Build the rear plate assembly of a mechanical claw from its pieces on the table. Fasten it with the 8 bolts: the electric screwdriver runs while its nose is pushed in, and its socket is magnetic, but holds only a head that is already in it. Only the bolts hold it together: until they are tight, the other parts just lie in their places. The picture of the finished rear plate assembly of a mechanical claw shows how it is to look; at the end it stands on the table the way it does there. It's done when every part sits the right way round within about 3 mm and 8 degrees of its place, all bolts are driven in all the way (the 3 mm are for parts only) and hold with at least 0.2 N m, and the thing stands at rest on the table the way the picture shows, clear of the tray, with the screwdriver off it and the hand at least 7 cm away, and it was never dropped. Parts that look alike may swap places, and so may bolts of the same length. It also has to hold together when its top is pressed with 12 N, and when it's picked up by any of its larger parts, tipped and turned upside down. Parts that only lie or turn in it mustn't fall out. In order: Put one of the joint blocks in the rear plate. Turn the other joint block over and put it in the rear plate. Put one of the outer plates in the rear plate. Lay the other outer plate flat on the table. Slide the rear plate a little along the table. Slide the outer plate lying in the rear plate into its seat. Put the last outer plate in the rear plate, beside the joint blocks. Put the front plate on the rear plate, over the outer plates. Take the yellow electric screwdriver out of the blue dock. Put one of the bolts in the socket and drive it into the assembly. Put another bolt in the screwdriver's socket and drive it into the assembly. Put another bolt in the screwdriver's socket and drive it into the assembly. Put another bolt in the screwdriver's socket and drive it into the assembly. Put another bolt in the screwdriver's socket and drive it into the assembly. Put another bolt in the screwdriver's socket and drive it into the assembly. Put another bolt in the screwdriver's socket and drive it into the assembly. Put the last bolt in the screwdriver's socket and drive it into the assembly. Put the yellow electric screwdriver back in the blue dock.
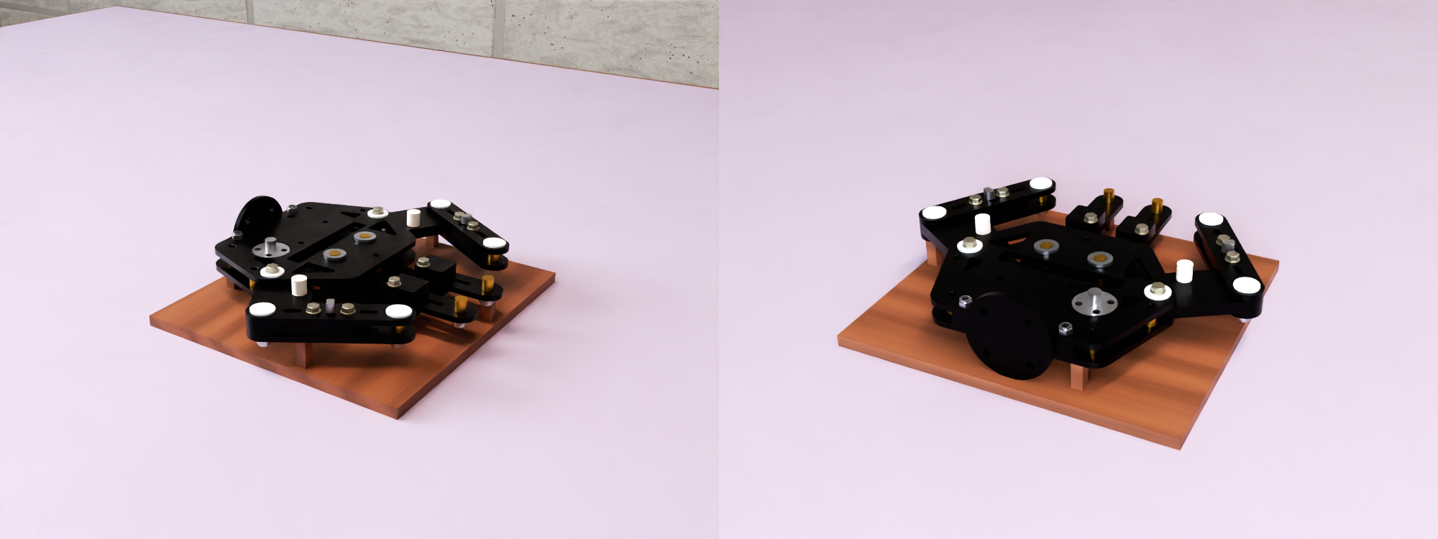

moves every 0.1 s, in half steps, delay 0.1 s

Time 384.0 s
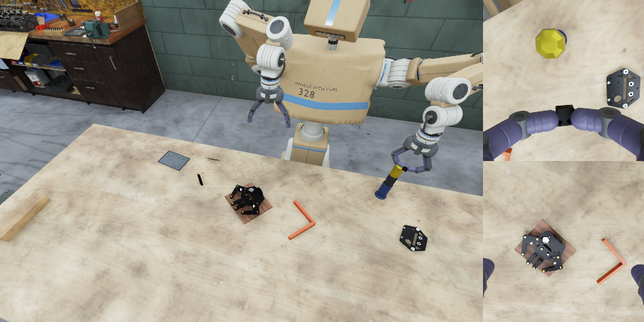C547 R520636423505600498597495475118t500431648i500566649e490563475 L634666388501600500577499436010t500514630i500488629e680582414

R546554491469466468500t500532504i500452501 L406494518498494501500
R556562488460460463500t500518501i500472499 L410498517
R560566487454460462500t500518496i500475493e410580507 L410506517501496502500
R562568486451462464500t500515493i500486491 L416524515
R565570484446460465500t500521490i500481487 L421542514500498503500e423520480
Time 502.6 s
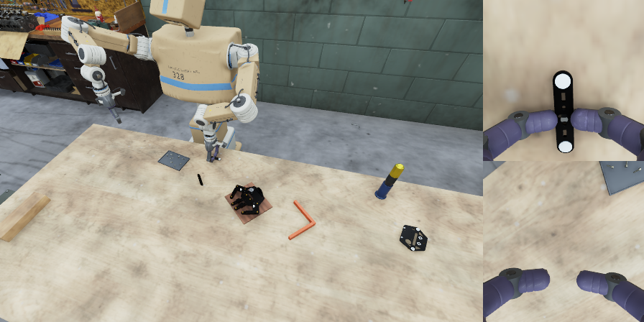C547 R346664475501600501561500420021t500481630i500519631e320579521 L452727468500600500465500406010t500514629i500487630e497636450

L503486500e495476494
L501482502
L501480502
L501480502e499480496
L501484502
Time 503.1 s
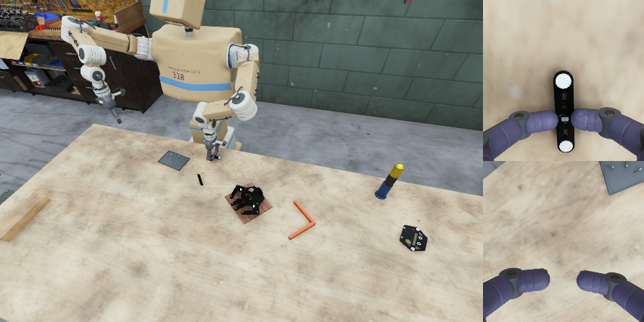C547 R346664475501600501561500420021t500481630i500519631e320579521 L452724468499600500465499406010t500514630i500488630e496630449

L501488502e498482497
hold
hold
hold
hold
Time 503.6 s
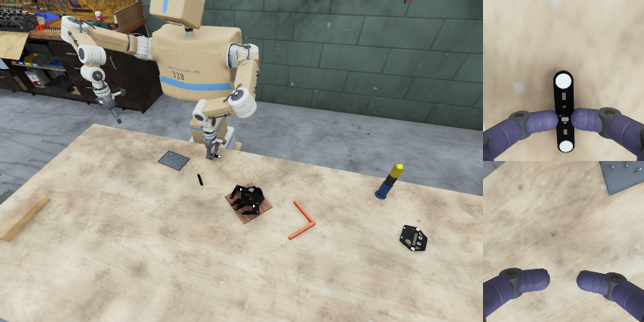C547 R346664475501600501561500420021t500481630i500519631e320579521 L452722468500600500465500406010t500514630i500488630e495628448

hold
hold
hold
hold
hold
hold
hold
hold
hold
hold
hold
hold
hold
hold
hold
hold
hold
Li500507496
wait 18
L503490500
L505474494
L509454486498498501500e510450493
L512436476498494501500
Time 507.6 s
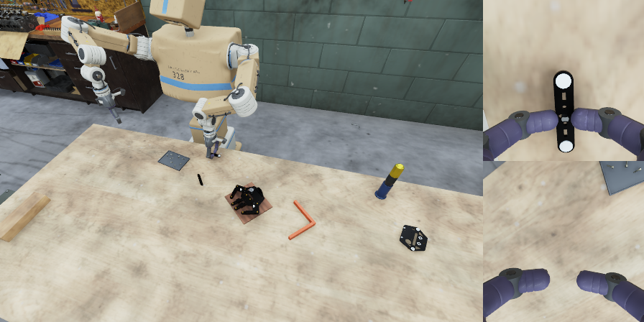C547 R346664475501600501561500420021t500481630i500519631e320579521 L452719467499600500465499406010t500514630i500488630e496627448

L519428466500486500500e531432494
L527436450502472499500
L533456438502460499500
L536476431500452500500
L534490429500448500500
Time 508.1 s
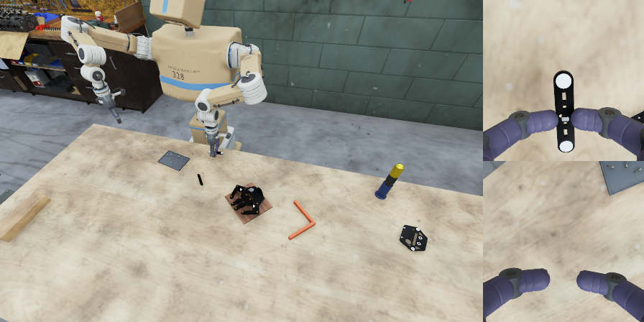C547 R346664475501600501561500420021t500481630i500519631e320579521 L458705454499600499488499401010t500514630i500488630e505612447

L532498436500446500500
L532498436500446500500
L532500436499446498500
L532500433497446500500
L534498432497446500500
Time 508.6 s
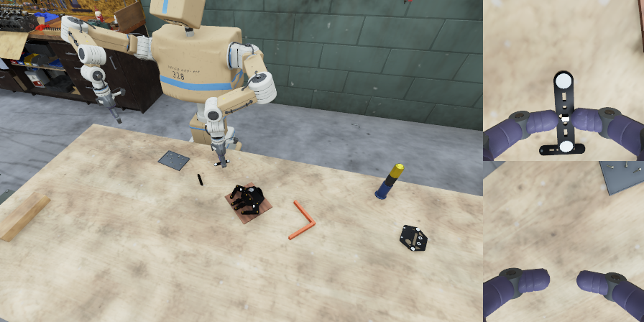C547 R346664475501600501561500420021t500481630i500519631e320579521 L468705434500600500541500409010t500514630i500488630e515613448

L534496432498446501500
L531498432500446500500
L531500432499446498500
L531500434497448500500
L530498440497450500500
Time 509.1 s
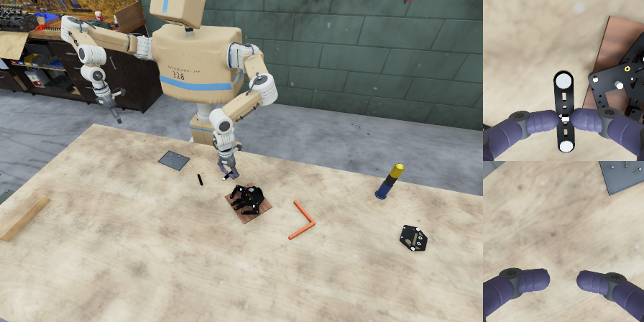C547 R346664475501600501561500420021t500481630i500519631e320579521 L477705415500600500580500440010t500515630i500488630e515615448

L524496455497460500500
L516496468499472498500
L506498485
hold
L500496503498500501500
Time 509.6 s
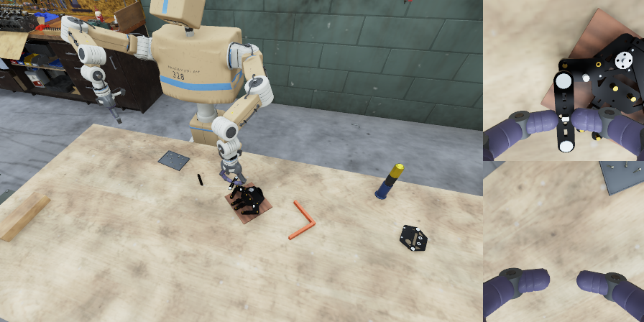C547 R346664475501600501561500420021t500481630i500519631e320579521 L480705407501600500591499458010t500515630i500488630e511616447

hold
hold
hold
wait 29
L501504504
L502516503
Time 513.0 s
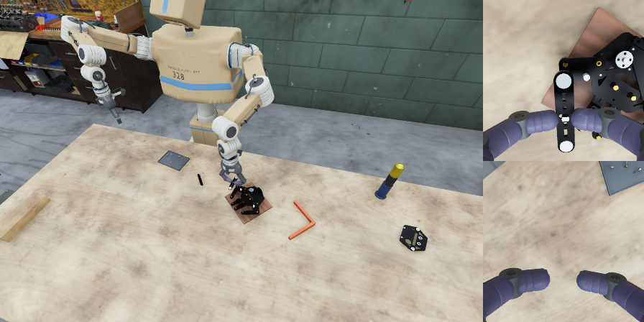C547 R346664475501600501561500420021t500481630i500519631e320579521 L480705407500600499591500458010t500515630i500488630e512616447

L502530503
L501542502
L501544502
L502536503
L502522503
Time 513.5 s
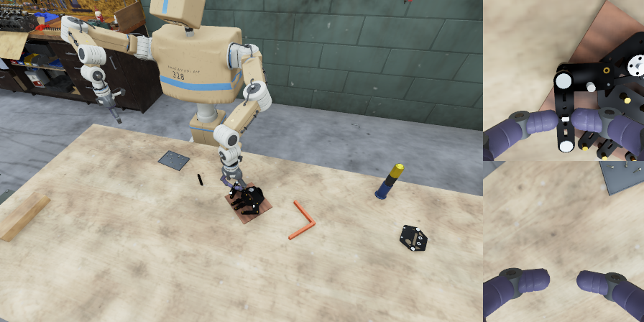C547 R346664475501600501561500420021t500481630i500519631e320579521 L480716407500600500591500458010t500515630i500488630e510622447

L501508502
hold
hold
hold
L501496504500502500500
Lt500495498
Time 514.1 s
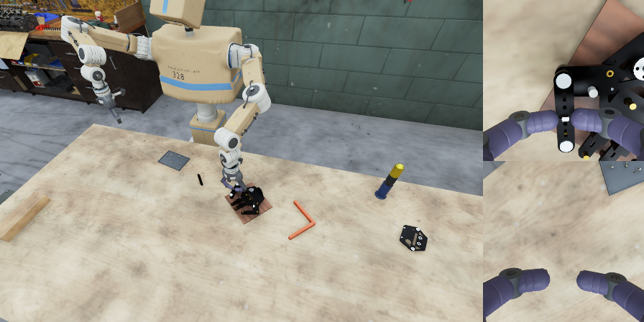C547 R346664475501600501561500420021t500481630i500519631e320579521 L480717407500600499590500457010t500515630i500488630e509623447

hold
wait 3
Li500506497
hold
hold
hold
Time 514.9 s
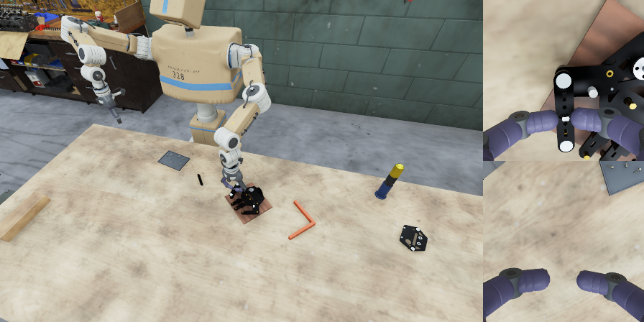C547 R346664475501600501561500420021t500481630i500519631e320579521 L481717407500600500590500457010t500514630i500488630e509623447

hold
hold
hold
hold
hold
Lt500495497
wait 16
L501498502
L501502502498500501500
L500504503497500500500
L501506504
L500504503
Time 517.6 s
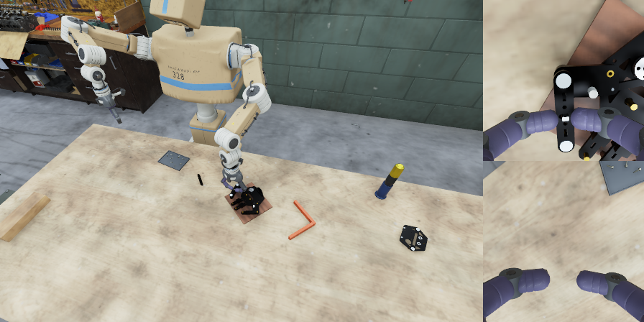C547 R346664475501600501561500420021t500481630i500519631e320579521 L480718406500600498590499457010t500514630i500488630e509624448

L500502503
L501502504t500495496
hold
L502500503
Li500506497
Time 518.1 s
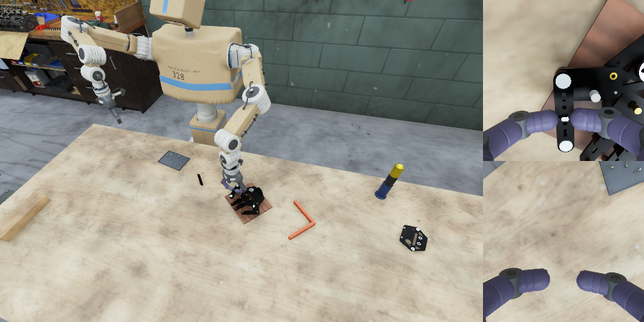C547 R346664475501600501561500420021t500481630i500519631e320579521 L480719407500600498590499457010t500514630i500487630e509625448

hold
Lt500496498
hold
hold
L498498504
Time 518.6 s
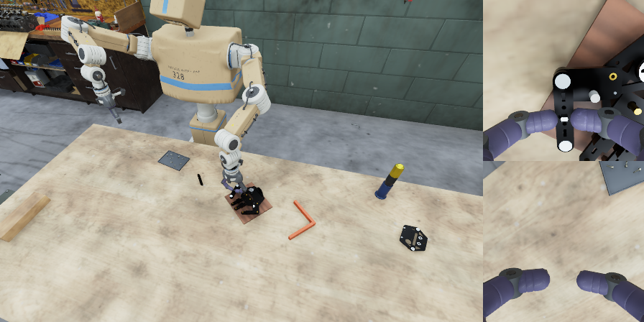C547 R346664475501600501561500420021t500481630i500519631e320579521 L481720407500600498590499457010t500514630i500487630e509625448

hold
L500498503
L500500503t500495497
hold
hold
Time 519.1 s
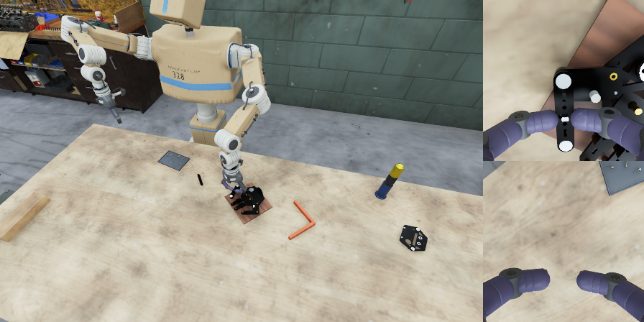C547 R346664475501600501561500420021t500481630i500519631e320579521 L481720407500600498590499457010t500514630i500488630e509625448

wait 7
Lt500496498i500504498
Lt500499499i500502499
Lt500501500i500499500
Lt500503500i500497500
hold
hold
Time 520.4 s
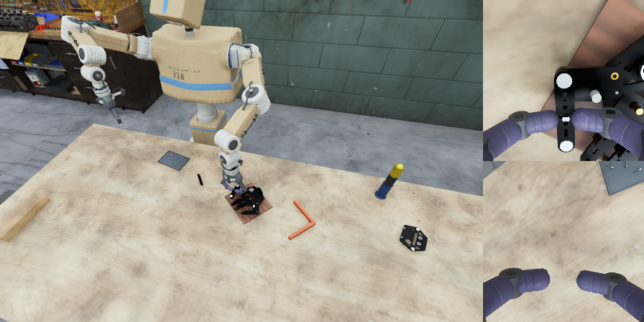C547 R346664475501600501561500420021t500481630i500519631e320579521 L480720406500600498590499457013t500516630i500486629e509625448

hold
L502494503i500499501
L502490503t500501500i500498501
L501478504
L500468503t500502500i500497500e502476496
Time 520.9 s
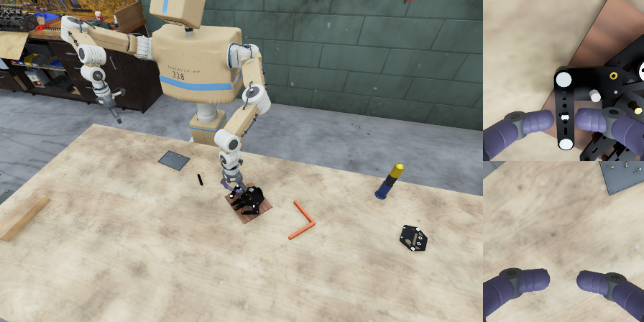C547 R346664475501600501561500420021t500481630i500519631e320579521 L480719407500600498590499457017t500518630i500484630e509625448

Re502504496 L500466503i500498500
L502468506
L500476503
hold
hold
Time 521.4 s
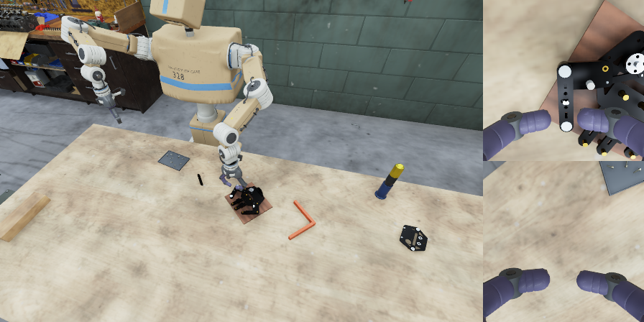C547 R346664475501600501561500420021t500481630i500519631e320579521 L480713407500600498590499457021t500519630i500482630e510619447

hold
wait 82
L493486508500502500500
L482470513500504500500
L465460524500522500500
L450460533500548500500
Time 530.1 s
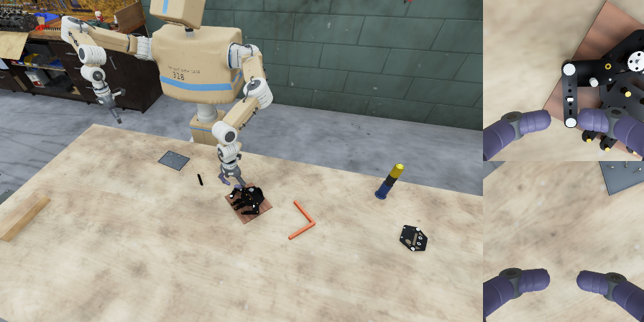C547 R346664475501600501561500420021t500481630i500519631e320579521 L478709408500600498589499454021t500519630i500482630e510616447

L446470535500566500500
L452484533500574500500
L457494530502578499500
L458498527502580499500
L458498524500578500500
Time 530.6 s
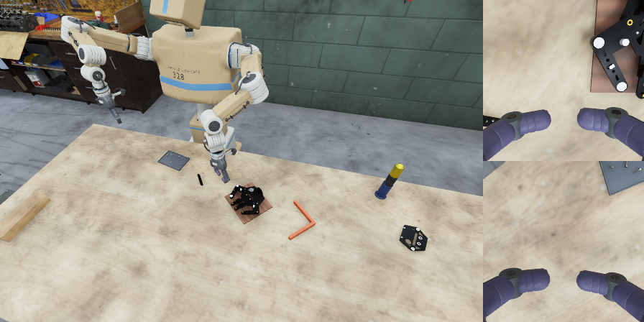C547 R346664475501600501561500420021t500481630i500519631e320579521 L464704416500600498544499410021t500519630i500482630e503611447

L456498525500578500500i500499500
L455496526500580500500
L455496526500578500500
L458496527500578500500
L458498527500580500500
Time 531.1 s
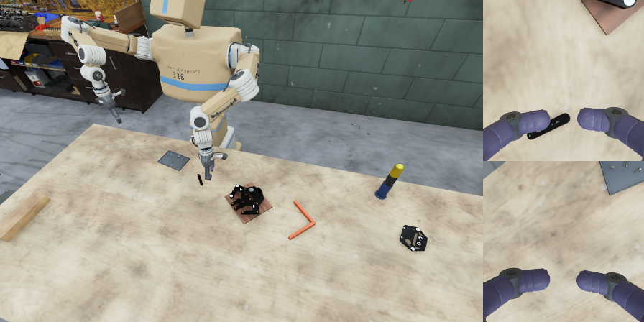C547 R346664475501600501561500420021t500481630i500519631e320579521 L452704423499600499475499403022t500520630i500481630e494608448

L459498526500580500500
L459496526500576500500
L461496524500576500500
L461496524501572502500
L468496521501560502500
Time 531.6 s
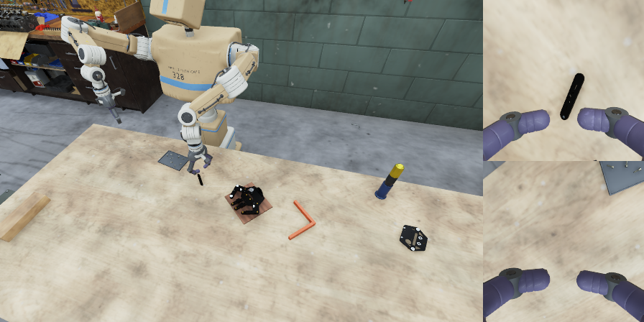C547 R346664475501600501561500420021t500481630i500519631e320579521 L441704430499600500418499443022t500520630i500481630e484606450

L479496516500544500500
L490498510500526500500
L498498504
hold
hold
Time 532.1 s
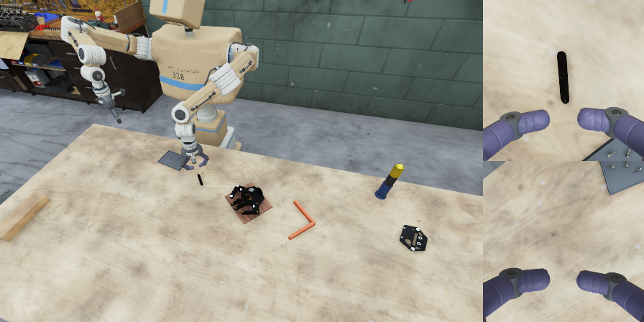C547 R346664475501600501561500420021t500481630i500519631e320579521 L437704432499600501405499468022t500520630i500481630e480605451

hold
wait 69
L501502502
L503518500
L504540499e493540498
L504558499498498501500
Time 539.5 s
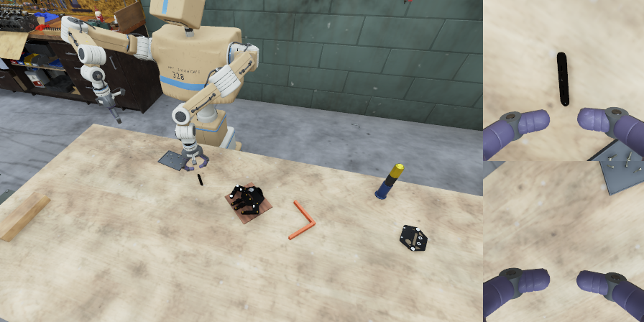C547 R346664475501600501561500420021t500481630i500519631e320579521 L437708432499600501405499468022t500520630i500481630e480608451

L504568499498496501500
L503558498e490556503
L503540500500498500500
L503518500
hold
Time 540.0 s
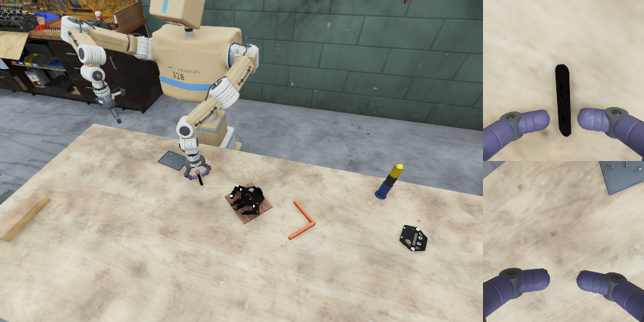C547 R346664475501600501561500420021t500481630i500519631e320579521 L437722431499600501406500466022t500520630i500481630e478620451

hold
L502496503
hold
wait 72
L502498503
L500498510
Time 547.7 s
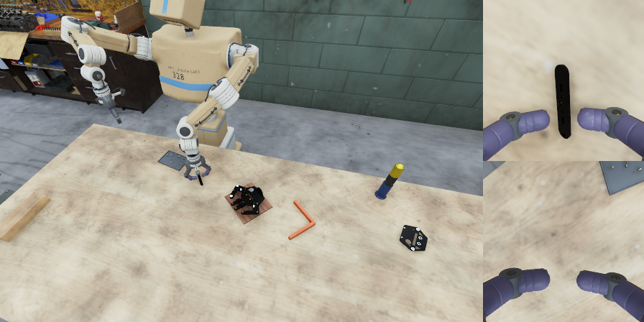C547 R346664475501600501561500420021t500481630i500519631e320579521 L437722431499600500406499466022t500520630i500481630e478619451

L498500517
L496500518498500501500
L498504517
L500512510
L501518504
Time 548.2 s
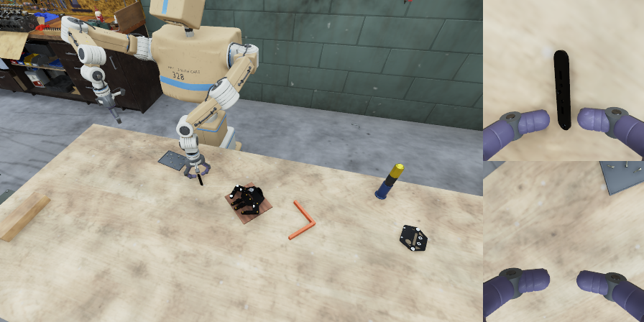C547 R346664475501600501561500420021t500481630i500519631e320579521 L436723435499600500406499466022t500520630i500481630e478620451

L502516503
L504512502
L503506500
hold
hold
